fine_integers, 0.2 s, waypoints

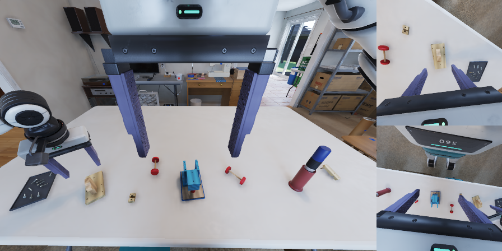R 304 -1 358, 0 0 -100, 0 100 0, 128. L 449 371 128, 21 15 -97, -57 82 0, 79. Base. Camera 159 0 490, 84 0 -54, 0 -100 0
30377,-100,35829,1,31398,-23,12800,44935,37080,12831,-8692,27564,1163,7919,0,0,0

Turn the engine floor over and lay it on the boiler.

30380,-96,35827,1,31399,-25,12800,45135,37282,12031,-8741,27550,1141,7973,-13,-1,2
